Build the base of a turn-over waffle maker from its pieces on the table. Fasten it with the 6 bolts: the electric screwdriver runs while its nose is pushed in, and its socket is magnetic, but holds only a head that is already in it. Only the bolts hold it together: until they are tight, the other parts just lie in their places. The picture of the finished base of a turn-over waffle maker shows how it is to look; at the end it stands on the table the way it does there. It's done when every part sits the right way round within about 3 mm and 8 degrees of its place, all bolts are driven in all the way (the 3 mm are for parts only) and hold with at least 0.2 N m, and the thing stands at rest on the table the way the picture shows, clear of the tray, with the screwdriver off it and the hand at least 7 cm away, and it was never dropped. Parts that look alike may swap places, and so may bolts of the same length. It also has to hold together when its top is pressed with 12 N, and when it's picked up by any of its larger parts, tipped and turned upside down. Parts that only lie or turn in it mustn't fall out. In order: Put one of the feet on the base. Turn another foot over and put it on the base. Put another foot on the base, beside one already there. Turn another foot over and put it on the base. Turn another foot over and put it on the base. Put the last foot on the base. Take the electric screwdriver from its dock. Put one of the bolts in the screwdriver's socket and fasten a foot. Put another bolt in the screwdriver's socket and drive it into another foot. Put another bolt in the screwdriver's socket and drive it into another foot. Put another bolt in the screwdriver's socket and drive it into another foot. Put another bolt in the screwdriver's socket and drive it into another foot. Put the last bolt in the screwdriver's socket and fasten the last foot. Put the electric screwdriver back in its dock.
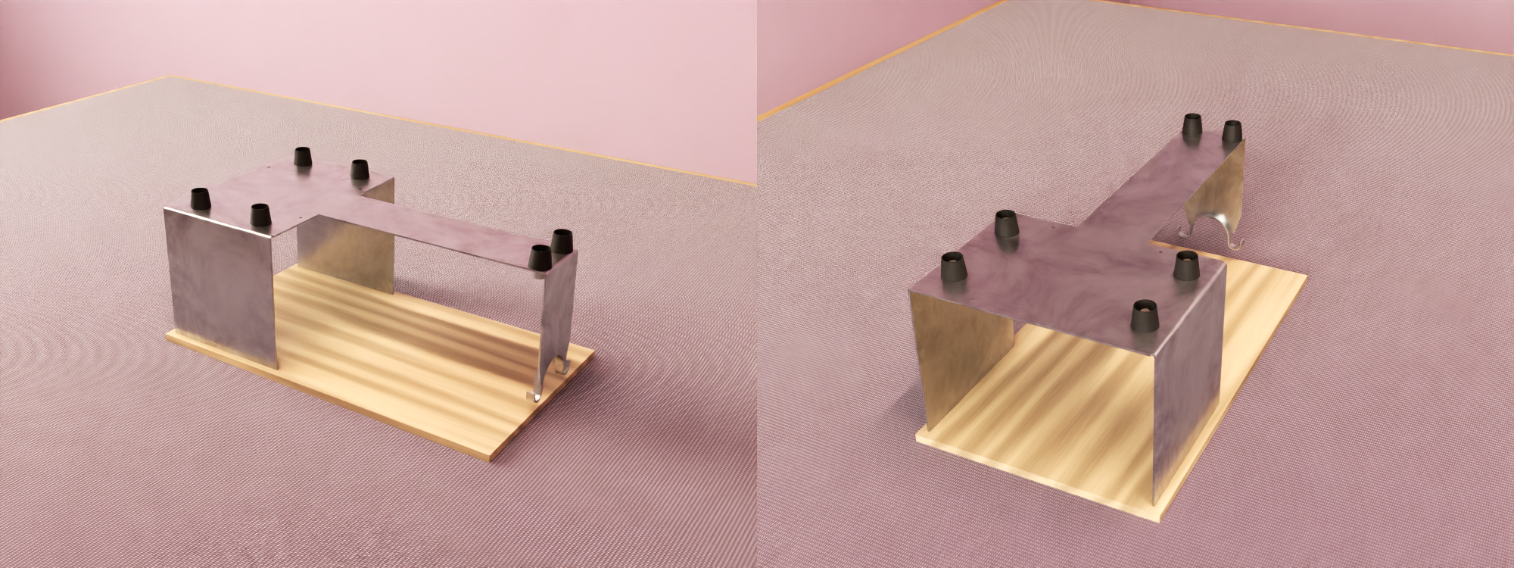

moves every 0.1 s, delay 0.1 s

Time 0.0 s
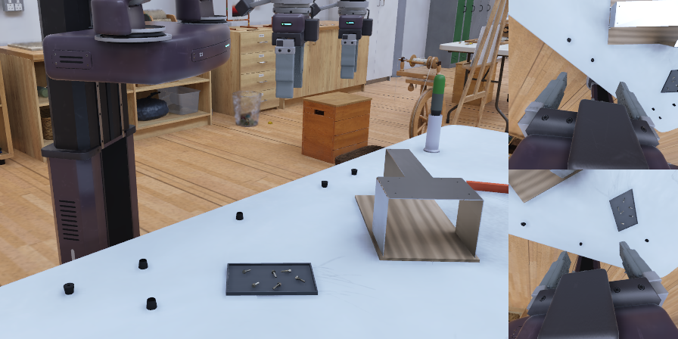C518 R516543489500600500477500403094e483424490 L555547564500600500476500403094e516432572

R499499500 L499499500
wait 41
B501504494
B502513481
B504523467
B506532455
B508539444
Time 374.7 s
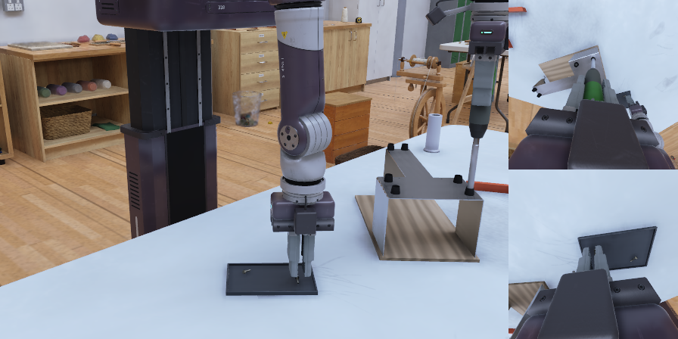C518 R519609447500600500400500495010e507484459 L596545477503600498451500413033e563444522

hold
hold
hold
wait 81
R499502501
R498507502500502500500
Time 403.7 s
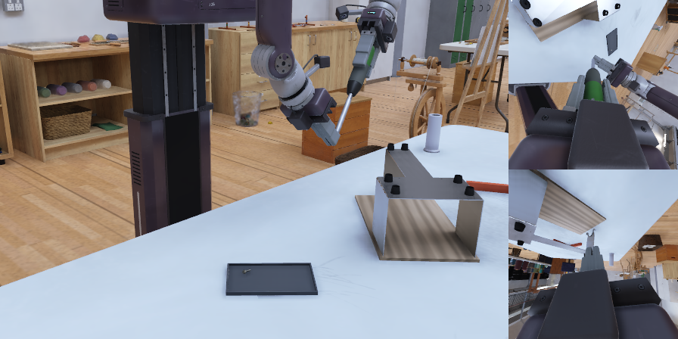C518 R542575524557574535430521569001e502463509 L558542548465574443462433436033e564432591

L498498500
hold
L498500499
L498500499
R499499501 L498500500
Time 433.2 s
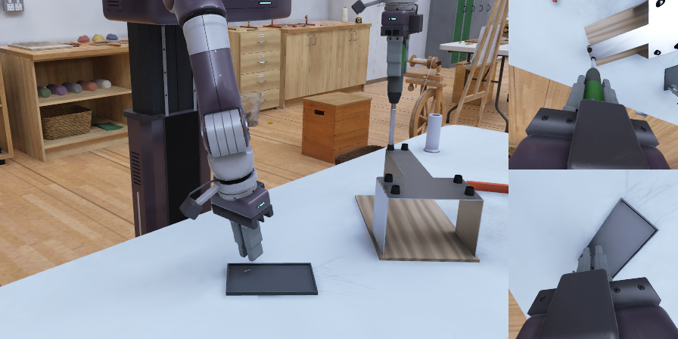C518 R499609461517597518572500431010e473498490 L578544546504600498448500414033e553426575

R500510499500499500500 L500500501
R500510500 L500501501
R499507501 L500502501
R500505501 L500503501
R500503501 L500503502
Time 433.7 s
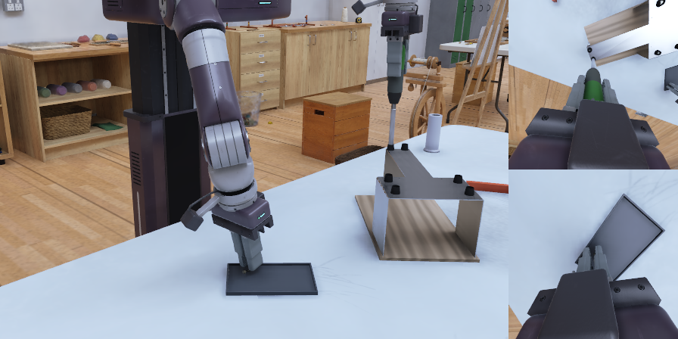C518 R499613461517597518573500431010e472505492 L578544546504600498448500414033e553427575

R500501500
R500501501
L500502501
R500499501
hold
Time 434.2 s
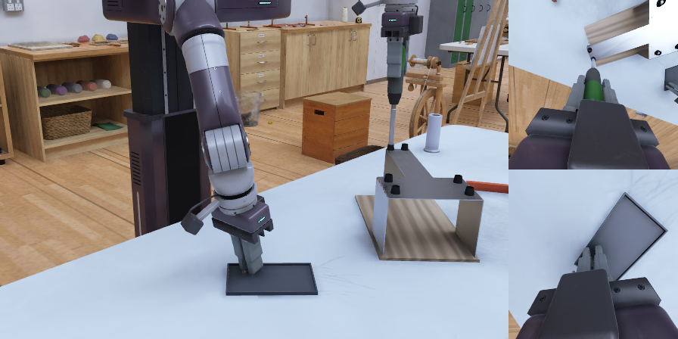C518 R499614461517597518573500431010e472507493 L578545546504600498448500414033e553427575

hold
hold
hold
hold
hold
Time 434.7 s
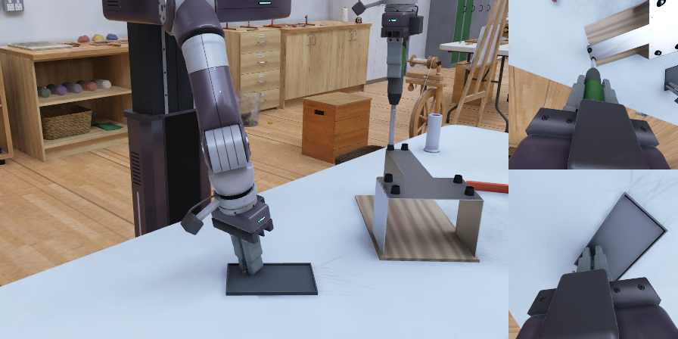C518 R499614460517597518573500431010e472507493 L578545546504600498448500414033e553427575

L500502502
hold
hold
L500501501500500500500
hold
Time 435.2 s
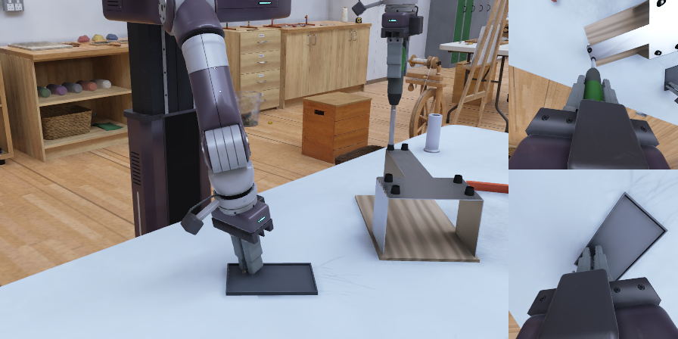C518 R499614460517597518573500431010e472507493 L578545546504600498448500414033e554427575

hold
L499502502
hold
hold
hold
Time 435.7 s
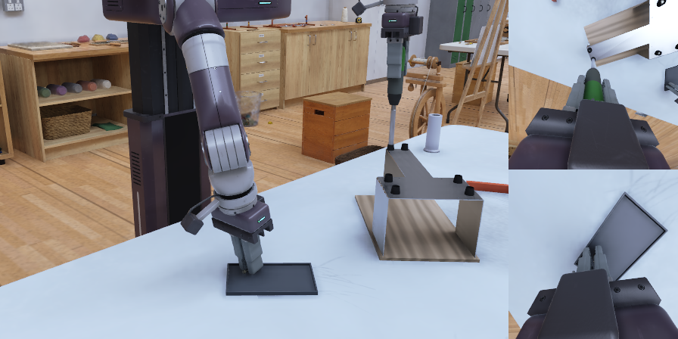C518 R499614460517597518573500431010e472507493 L578545546504600498448500414033e553427575

hold
hold
hold
hold
hold
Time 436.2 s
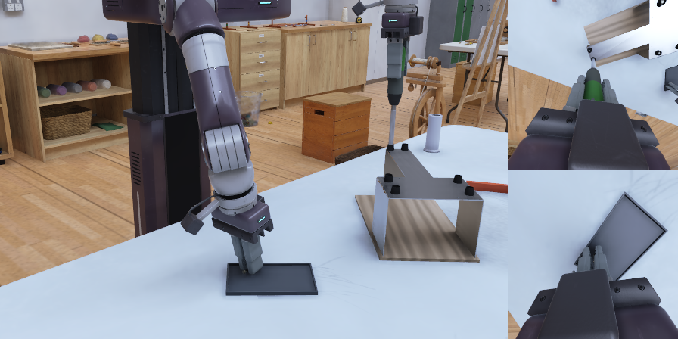C518 R499614460517597518573500431010e472507493 L578545546504600498448500414033e553427575

hold
R500499501500500500497
L499502502
R500499501500500500497 L499503502
L499503502
L499503501
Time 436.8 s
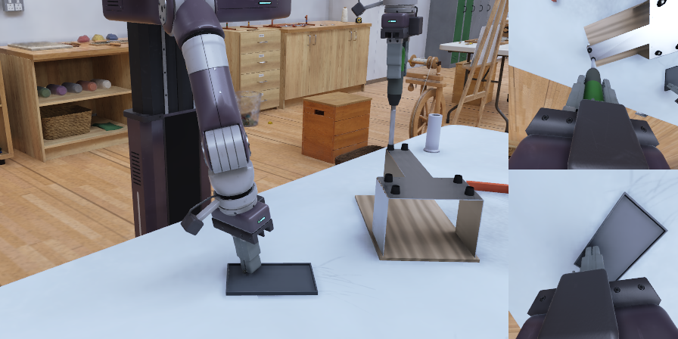C518 R499614460517597518573500431001e471508493 L578545546504600498448500414033e553427575

hold
hold
R500499501500500500508 L499503502
hold
hold
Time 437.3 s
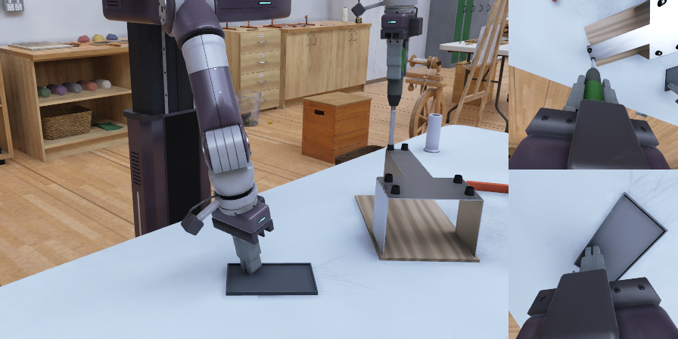C518 R499614460517597518573500431002e471508493 L578545546504600498448500414033e553428574

hold
hold
R499497501499500500500 L499503502
R499492500498500502500
R499488499496500504500
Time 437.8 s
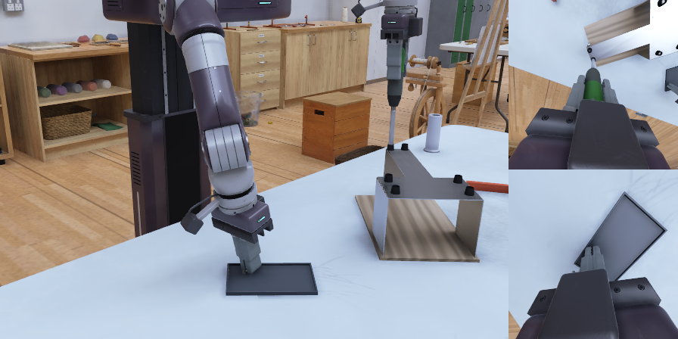C518 R499614460517597517573500431002e472507493 L578546546504600498448500414033e554428574

R499492498493500507500
R499498498491500509500
R499501496490500509500 L499503502
R499502497491500508500
R499505498494500506500
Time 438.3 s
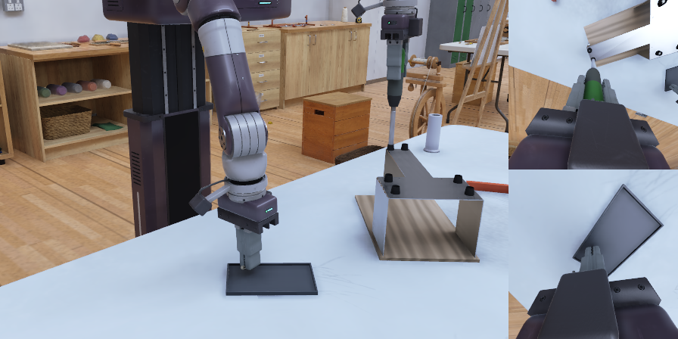C518 R499612458504600504573500431002e477499493 L578546546504600498448500414033e554428574

R499507500497500503500
R500506500 L499503502
R500504501
R500502501
R500503501 L499502501
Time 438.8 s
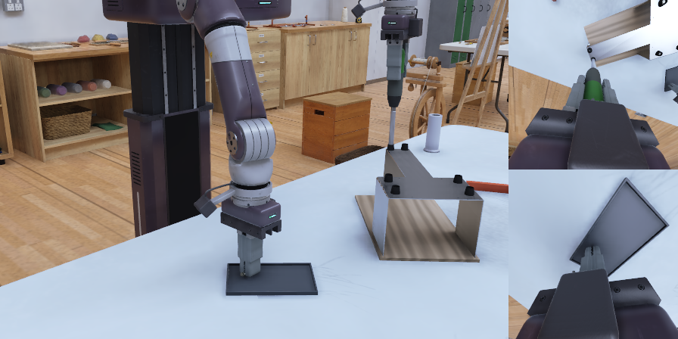C518 R498615458500600499572500431002e479502495 L578546546504600498449500414033e554428574

R500504501 L499500501
R500504501 L499498501
R500506501 L499498502500498500500
L499499501500496500500
hold
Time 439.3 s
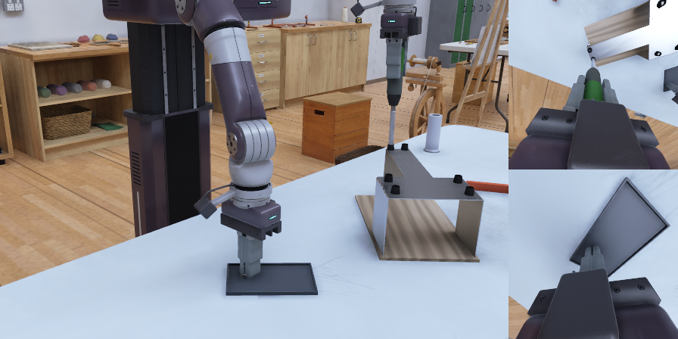C518 R498615457500600500573500431002e479504495 L578545547504600497450499413033e553427574

L500499500
R500503501
R500499501
R500491501
R500483501
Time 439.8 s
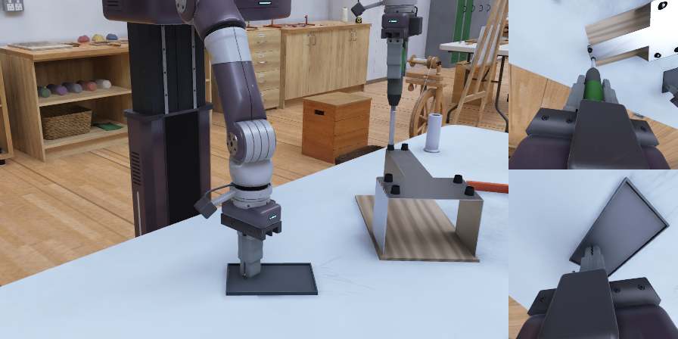C518 R499615457500600500573500431002e479503495 L578545546504600498451500413033e553427575

R499480502
R499483502
R499490502
hold
hold
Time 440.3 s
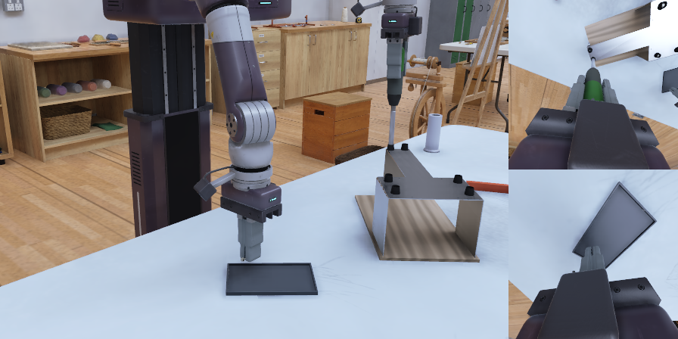C518 R498608458500600499573500431002e480493493 L578545547504600497451500413033e553427575

hold
hold
hold
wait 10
L500498501
L500496500500500501500
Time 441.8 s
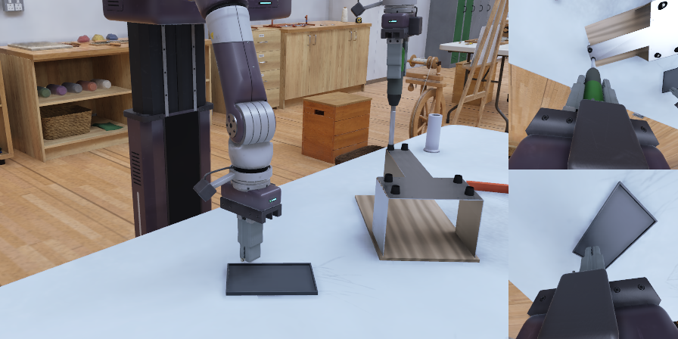C518 R498608458500600500573500431002e480493493 L578545546504600498451500413033e553427575

L500495500
L499495500500500500500
L499497501
hold
hold
